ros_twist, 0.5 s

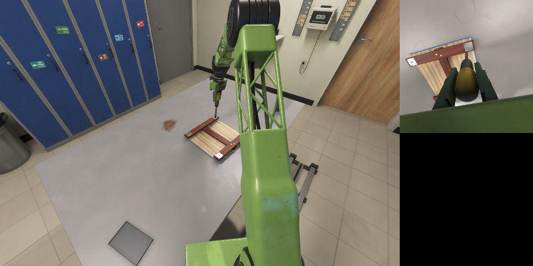R 961 -10 188, 2 2 -100, 64 -77 0, 34. Base. Head -5 42. Camera 23 187 748, 74 -7 -67, -9 -100 0

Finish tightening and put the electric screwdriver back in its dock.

twist: {linear: {x: 0.000, y: 0.000, z: -0.005}, angular: {x: 0.00, y: 0.00, z: 0.00}}
gripper: {position: 0.022}
cmd_vel: {linear: {x: 0.000, y: 0.000}, angular: {z: 0.000}}
head: {pan: 0.00, tilt: 0.00}
